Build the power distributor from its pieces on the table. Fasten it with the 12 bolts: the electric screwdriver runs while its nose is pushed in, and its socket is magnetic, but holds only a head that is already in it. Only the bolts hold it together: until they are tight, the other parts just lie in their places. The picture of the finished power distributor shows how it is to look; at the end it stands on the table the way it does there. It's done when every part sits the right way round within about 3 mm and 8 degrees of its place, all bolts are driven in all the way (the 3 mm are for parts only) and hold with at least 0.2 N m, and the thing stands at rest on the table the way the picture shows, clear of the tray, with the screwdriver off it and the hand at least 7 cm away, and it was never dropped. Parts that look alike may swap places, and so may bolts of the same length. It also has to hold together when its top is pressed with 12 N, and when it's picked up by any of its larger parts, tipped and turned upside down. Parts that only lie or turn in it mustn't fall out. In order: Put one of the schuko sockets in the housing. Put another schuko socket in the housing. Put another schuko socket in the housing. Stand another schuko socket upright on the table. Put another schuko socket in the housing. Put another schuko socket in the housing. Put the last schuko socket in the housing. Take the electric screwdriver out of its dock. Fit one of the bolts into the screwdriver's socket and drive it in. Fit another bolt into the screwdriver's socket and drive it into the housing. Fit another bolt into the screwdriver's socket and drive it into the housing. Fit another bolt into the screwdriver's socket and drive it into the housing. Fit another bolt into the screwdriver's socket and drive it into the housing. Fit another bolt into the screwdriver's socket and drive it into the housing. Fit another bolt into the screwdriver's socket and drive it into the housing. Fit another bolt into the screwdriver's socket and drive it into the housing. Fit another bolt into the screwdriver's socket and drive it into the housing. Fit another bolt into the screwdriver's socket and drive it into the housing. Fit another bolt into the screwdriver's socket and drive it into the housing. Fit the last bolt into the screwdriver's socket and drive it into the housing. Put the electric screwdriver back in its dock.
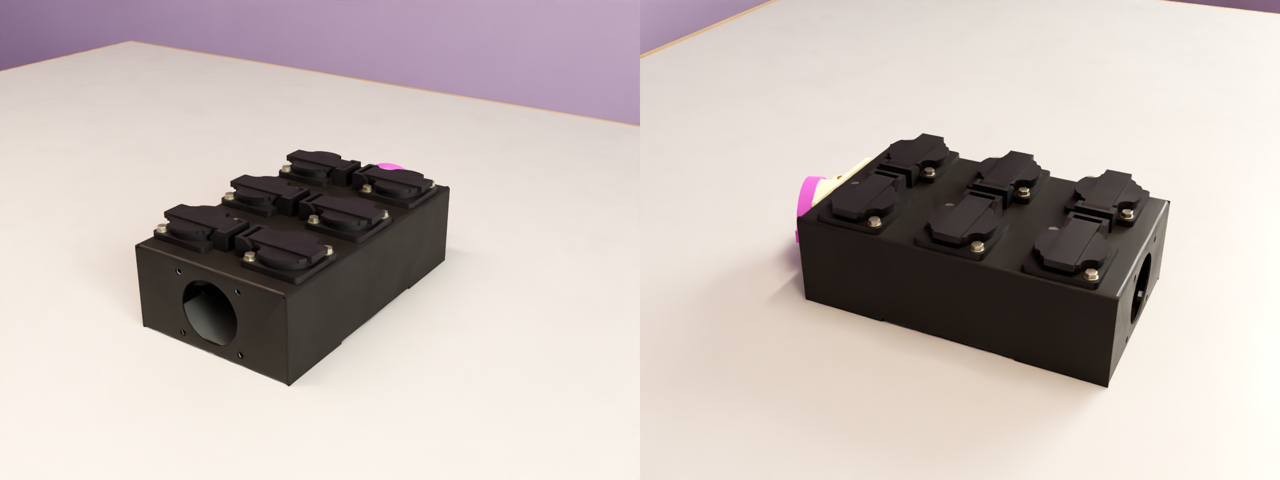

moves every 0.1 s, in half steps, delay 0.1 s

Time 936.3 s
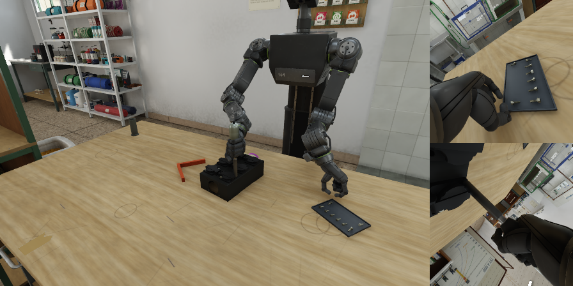C525 R504601439423511437564516425000t531555586i516528562m504526563r493523560l482523559e520585557 L595640428487598484421500562004t515472590i515448591m506463563r491466555l482467550e616604518

hold
R500508503
hold
hold
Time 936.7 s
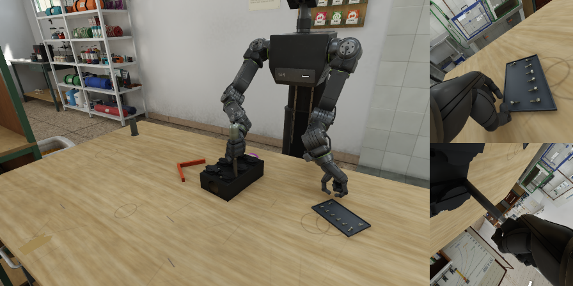C525 R503601439423511437564516425000t531555586i516528562m504526563r493523560l482523559e520585557 L595641428487598484421499562004t515472590i515448591m506463563r491466555l482467550e616604518

hold
hold
Ri502509483
hold
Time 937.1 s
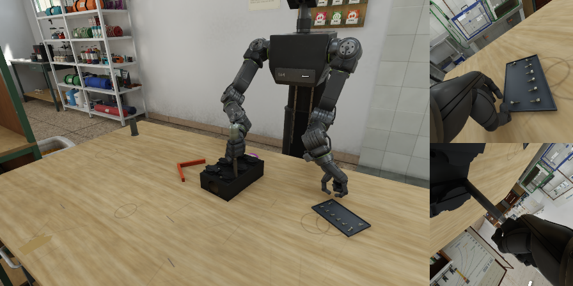C525 R503601439423511437564516425000t531555586i516528562m504526563r493523560l482523559e520586557 L595641428487598484421499562004t515472590i515448591m506463563r491466555l482467550e616604518

Rr499514482l500511479
R501504504
R501498504t497504497
R504496505
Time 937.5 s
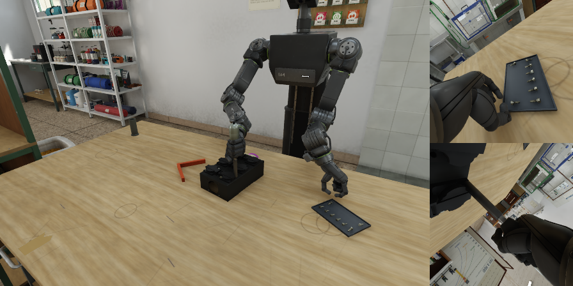C525 R504601439423511437564516425000t531555585i516528562m504526563r493523560l483523559e520586557 L595641428487598484421499562004t515472590i515448591m506463563r491466555l482467550e616604518

R504494505m501512484
R504496505
hold
Rm500512484
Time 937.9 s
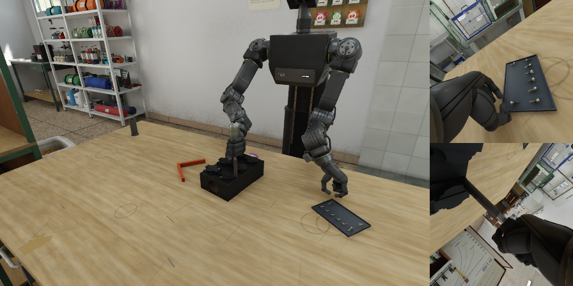C525 R504600439423510437564516424000t530555585i516528562m505526563r493523560l483523559e520586558 L595641428487598484421499562004t515472590i515448591m506463563r491466555l482467550e616604518

R502500503
hold
Rt498503499
Rl499510479
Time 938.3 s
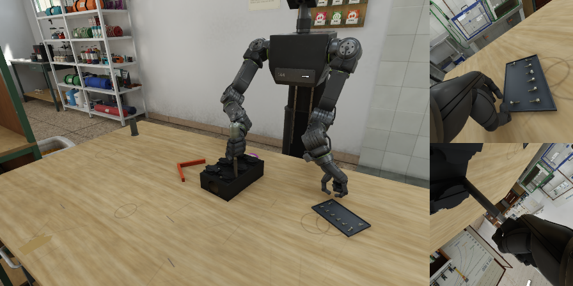C525 R504600439423510437563516424000t531555585i517528562m504526563r493523560l482523559e520586558 L595641428487598484421499562004t515472590i515448591m506463563r491466555l482467550e616604518

hold
Ri503509483
hold
hold
Rm499512484
hold
Rt498503498
Ri502509483
hold
Rt498501500
hold
Rt498500500m501512484l500511479
hold
hold
Ri500508484
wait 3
Rt498502499
Rt497503499m500512484
Ri499508483
hold
Rl499510479
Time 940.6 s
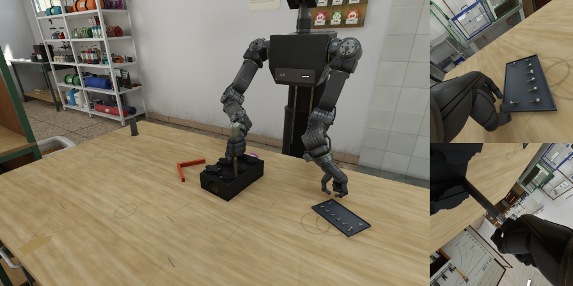C525 R504600439423510437563516424000t531554586i517529562m505526563r493523560l482523559e520586558 L595641428487598484421499562004t515472590i515448591m506463563r491466555l482467550e616604518

Rl500510479
Rl499510479
Rt497503499i499508483l500510479
hold
Ri498508483
Rt496504499
Rt496504498
hold
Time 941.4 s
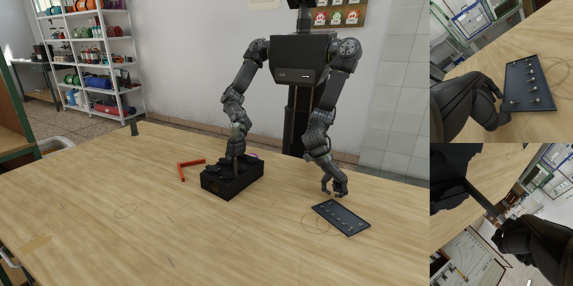C525 R504601439423510437563516424000t530553586i517529562m504526563r493523560l482523559e520586558 L595641428487598484421499562004t515472590i515448591m506463563r491466555l482467550e616604518

hold
hold
Rt496504498
Rt496505497
hold
Rt498503499
Rt499501499i498508482
Rt500501499
hold
hold
Rt498502499
Rt498503499
hold
Rt497503499
Ri497508482
Rt497504498
hold
hold
Rt497504498l500512478
Rm501512483
Rt497505497
hold
Ri497507481
hold
Rl499512478
Rt497505497
hold
hold
hold
Rt497506496
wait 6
Rr500514482
hold
hold
Rm500512484
Rr499514482
Rt498506497
hold
hold
hold
Rt498506496
hold
hold
hold
hold
Rt498505496
hold
Rt498505496
Rm501512484
hold
Rr498514482
hold
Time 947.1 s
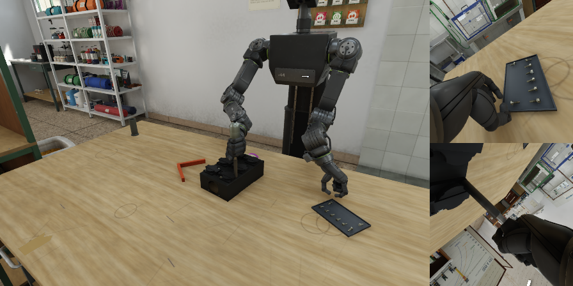C525 R504601439423510437563516424000t530555585i516529562m505526563r493523560l482523559e520586558 L595641428487598484421499562004t515472590i515448591m506463563r491466555l482467550e616604518

hold
hold
Rt498504498r499514482
hold
hold
hold
Rl498512478
hold
Rl499512478
hold
Rt499504498r500514482
hold
hold
hold
hold
hold
hold
Rl500512478
Rr499514482
hold
Ri496508481l499512478
hold
hold
Rt498504497
hold
hold
hold
Rm500512484
hold
hold
hold
Rt498504498
hold
hold
hold
Rt498504498
Rr498514482
hold
hold
Rm501512484
Rr499514482
hold
Ri497508481
hold
hold
Rr500514482
hold
hold
hold
hold
hold
hold
Rt498504497
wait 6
Rr499514482
hold
Rt498504498
hold
hold
hold
Rt498504498
R501496502
R502492503
R502484503
R502470503
R502458503
R504456505
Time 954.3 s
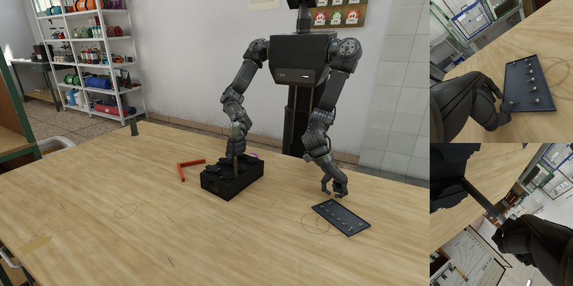C525 R504598439423509437563516424000t530555585i516529562m505526563r493523560l482523559e518585558 L595641427487598484421499562004t515472590i515448591m506463563r491466555l482467550e616604518

R502460503
hold
hold
R501494502
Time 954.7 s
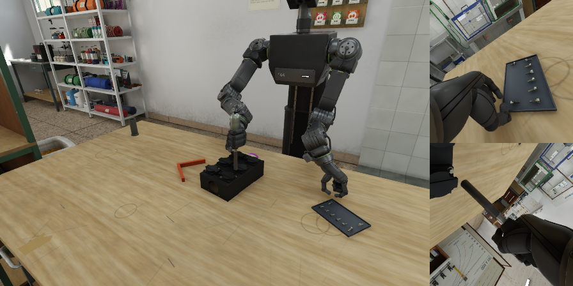C525 R504593439423509437563516424000t530555585i516529562m505526563r493523560l482523559e516583558 L595641428487598484421499562004t515472590i515448591m506463563r491466555l482467550e616604518

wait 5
Rr498514482
hold
hold
hold
hold
Rr499514482
hold
Ri497507481
hold
Rt499504497
Rr500514482
hold
Rm500512484
Rl500511478
hold
hold
hold
hold
Rl500510478
hold
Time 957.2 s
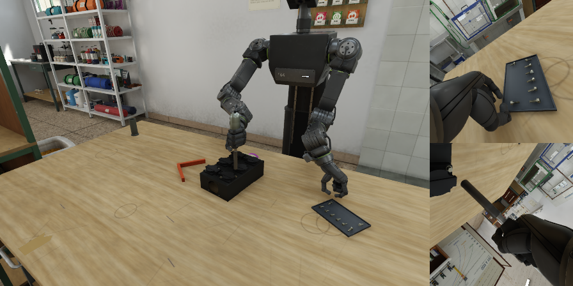C525 R504592439423509437563516424000t530555585i516529561m505526563r493523560l482523559e516583558 L595641428487598484421499562004t515472590i515448591m506463563r491466555l482467550e616604518

Rt498504498
hold
hold
Rm501512484r499514482
Rt498504498
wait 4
L501496502
L501494502
hold
Rr498514482 L501498502
hold
hold
L501500502
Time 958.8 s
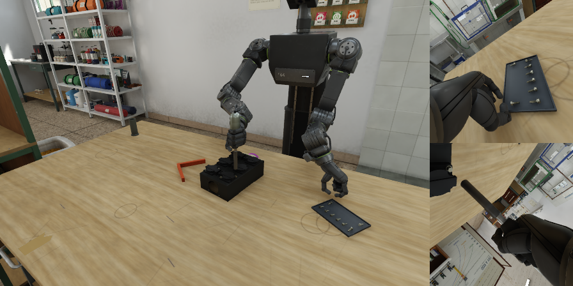C525 R504592439423509437563516424000t530555585i516529561m505526563r492522560l482523559e516583558 L595641427487598484421499562004t515472590i515448591m506463563r491466555l482467550e616604518

hold
hold
Rm500512484
hold
Rr499514483
hold
hold
hold
hold
Rr500514482
hold
hold
hold
Rm501512484
hold
hold
hold
hold
hold
hold
Rr499514482
hold
hold
hold
hold
hold
Rm500512484
Rr498514483
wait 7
Rr499514482
hold
Rm501512484
hold
Lt500503500i500497500
L500502500
Rr500514482 L499506498500502500500e509500488
L496508495
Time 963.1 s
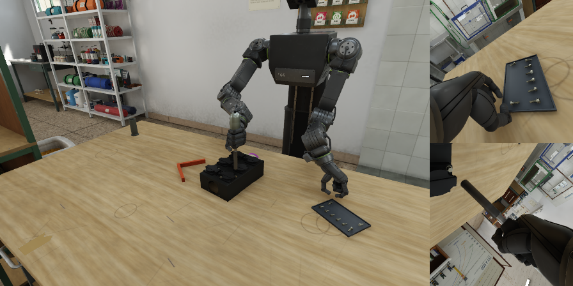C525 R504592439423509437563516424000t530555585i516529561m505526563r493523560l482523559e516583558 L595641427487598484421499562008t515475590i515446591m506463563r491466555l482467550e616604518

L496510495500504500500e518502481
L496510495498504501500
L498510497e520502483
L496510495500504500500
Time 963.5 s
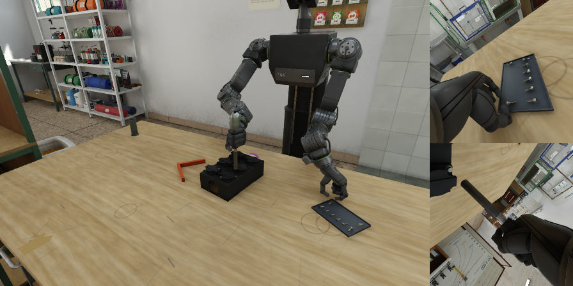C525 R504592439423509437563516424000t530555585i516529561m505526563r493523560l482523559e516583558 L594643426487598484423500563008t515475590i515446591m506463563r491466555l482467550e619604515

L496512495500504500500e516500481
Rt498505498 L498510497
Rr499514482 L500510500e516500485
Rm500512484 L501508502
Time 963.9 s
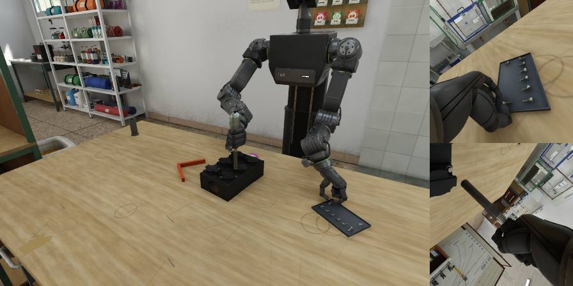C525 R504592439423509437563516424000t531555586i516529561m505526563r493523560l482523559e516583558 L593645425486598484424500565008t515475590i515446591m506463563r491466555l482467550e621604513

Rl499510479 L501508502e516500485
L501506502
L501506502
Rt497505496l500510479 L501498502
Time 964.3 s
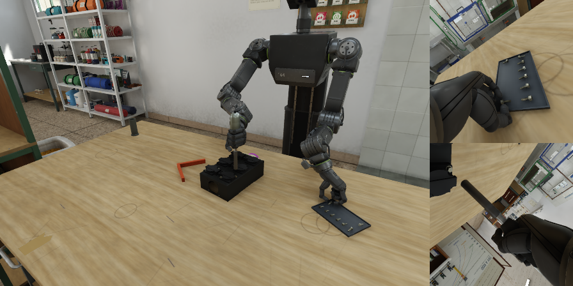C525 R504592439423509437563516424000t531555586i516529561m504526563r493523560l482522559e516583558 L593646425486598484424500565008t515475590i515446591m506463563r491466555l482467550e624605512

Lt500500501
hold
Rr498514482 Lt499500501
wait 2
Rl501511478 Lt499501501
Rt498504498
Rm501512484
hold
Rr499514482l500510478
L504500499
L506498498
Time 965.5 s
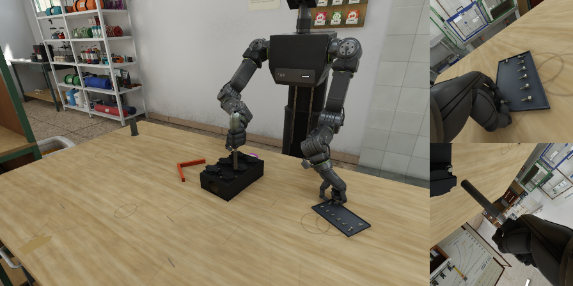C525 R504592439423509437563516424000t530555585i516529561m505526563r493523560l483523559e516583558 L593646425486598484424500565008t514475591i515446591m506463563r491466555l482467550e624605512

L508498497
L509500496
L509500496
Rr500514482 L509498496
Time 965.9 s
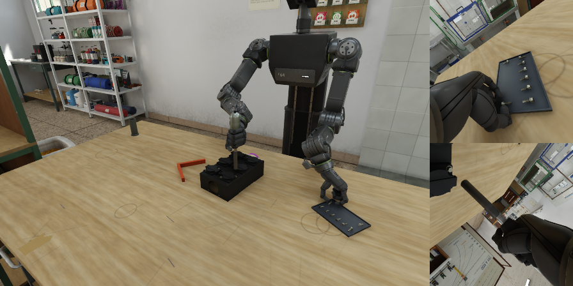C525 R504592439423509437563516424000t530555585i516529561m505526563r493523560l482523559e516583558 L594646424486598484424500565009t514476591i515446591m506463563r491466555l482467550e624605511

L509498496
Rl499510478 L509498496t501499499
L508498497
Rt499504498 L508498497
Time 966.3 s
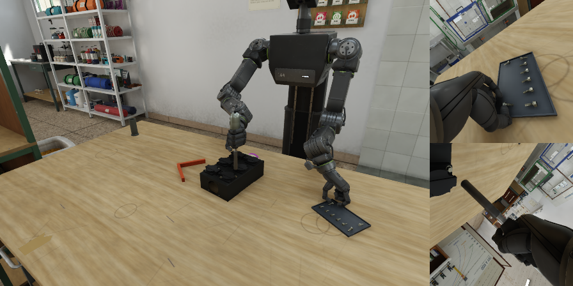C525 R504592439423509437563516424000t530555585i516529561m505526563r493523560l482522559e516583558 L596646423486598484424500565009t514476591i515446591m506463563r491466555l482467550e625605511

Rm500512484l499512478 L506498495
Rl500512478 L506498495
hold
hold
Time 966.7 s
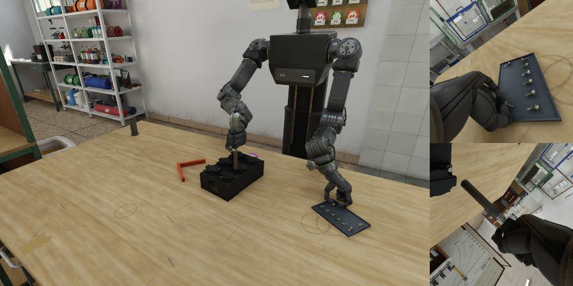C525 R504592439423509437563516424000t531555586i516529561m504526563r493523560l482523559e516583558 L597646422486598484424500565008t515475590i515446591m506463563r491466555l482467550e625604510

Rr499514482
Rl499512478
hold
Le471496514
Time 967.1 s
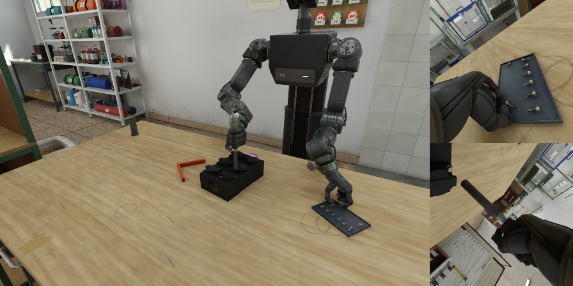C525 R504592439423509437563516424000t531555586i516529561m504526563r493523560l482523559e516583558 L597646422486598484424500565008t515475590i515446591m506463563r491466555l482467550e625604510

Rt498504497
hold
Rr498514482
L502496503
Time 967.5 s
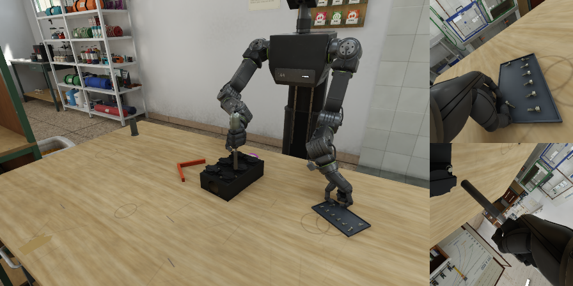C525 R504592439423509437563516424000t531555585i516529561m504526563r493523560l482523559e516583558 L597646422486598484424500565008t515475590i515446591m506463563r491466555l482467550e622604512

L504484509t500498499i500503499m500500499e507502500
L508470517t501494498i501506498m500500497r500500498l501500498
Rm501512484 L511464524t501488495i502511495e497506522
L512468526t502484492i503514492m500500497r500500497e485504531
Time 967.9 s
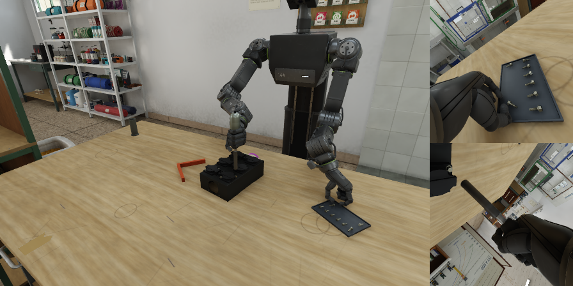C525 R504592439423509437563516424000t531555585i516529561m504526563r492522560l482523559e516583558 L598643424486598484424500565000t515470588i516452589m506463560r491466554l482467548e623605514

L510480520t501488495i502510495m500500497l500500498
Lt499507504i499493505m500500502r500500502l500500502
Lm500500502r500500502l500500501
Rr499514482 Lm499500504
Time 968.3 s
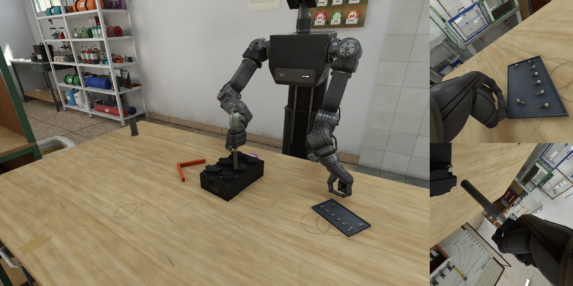C525 R504592439423509437563516424000t531555585i516529561m505526563r492522560l482523559e516583558 L599640426486598484424500565000t515467588i517453590m506464560r492467554l482467548e621605517

Lr500500501l500500501
Li499499500r500500501
Rt498503498
hold
Rr500514483
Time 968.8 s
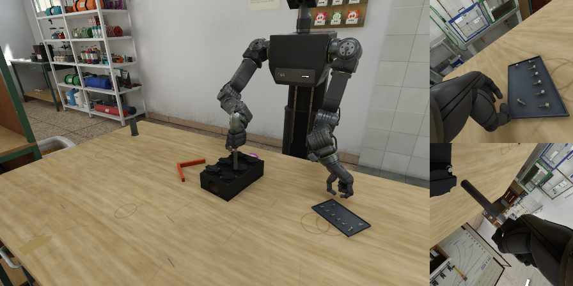C525 R504592439423509437563516424000t530555585i516529561m504526563r493523560l482523559e516583558 L599640426486598484424500565004t515473590i515448592m505463562r492466555l482467550e621605517

hold
hold
Rt498504499l500511479
Rm500512484
hold
hold
Rr499514482
hold
hold
Rt498504497
hold
hold
Rt498504497r498514482
hold
Rl499510479
hold
Rl500510479
hold
hold
hold
Rm501512484r499514482l499512478
hold
hold
Rt498504499
hold
hold
Rr500514482
Rl500512478
Rt498504497l499512478
hold
Rl499512478
Rt498504497
hold
Rr499514482
hold
hold
Rm500512484l500512478
Rl499512478
hold
Rl500512478
Rr498514482l499512478
hold
Rl499512478
hold
Rt498504499
hold
hold
hold
Rt498504497r499514482
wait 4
L501498502500508500500
Rm501512484 L502498499502520499500e527506490
Rr500514482 L499498496502538496500
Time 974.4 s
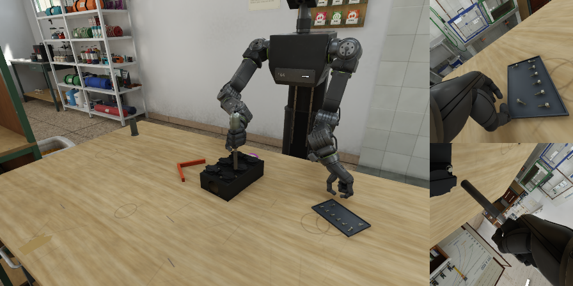C525 R504592439423509437563516424000t530555586i516529561m505526563r493523560l482523559e516583558 L599640426486598485427500568004t515473590i515448592m505463562r492466555l482467550e622606517

L498498491504556495500e557510483
Rl500512478 L497496490505568494500
L499496488504574492500
Rt498504497 L499496488504576492500e570500470
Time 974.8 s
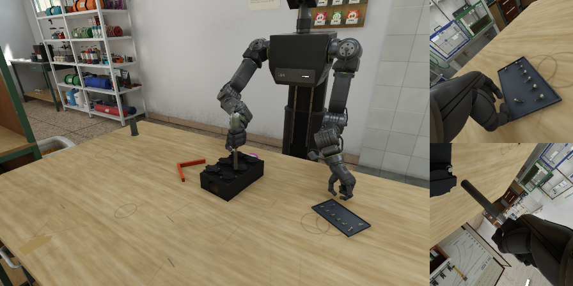C525 R504592439423509437563516424000t530555586i516529561m505526563r493523560l483523559e516583558 L598640424486599493454500589004t515473590i515448592m505463562r492466555l482467550e632607514

L496494488503578490500e585492457
Rl499512478 L496494488501578492500
L494496489501576492500
Rr499514482 L496496491501566494500
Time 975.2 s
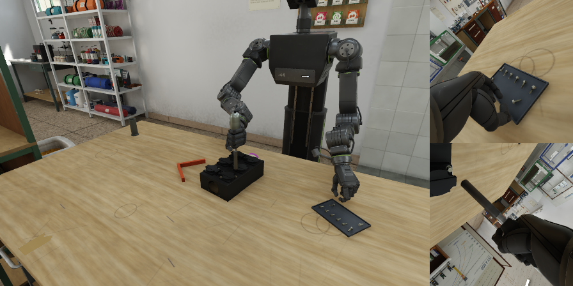C525 R504592439423509437563516424000t530555585i516529561m505526563r493523560l483523559e516583558 L598640422490600499497500600004t515473590i515448592m505463562r492466555l482467550e645606508

L498494494501554494500
L499496496500536497500
hold
Rt498503499 L498502501
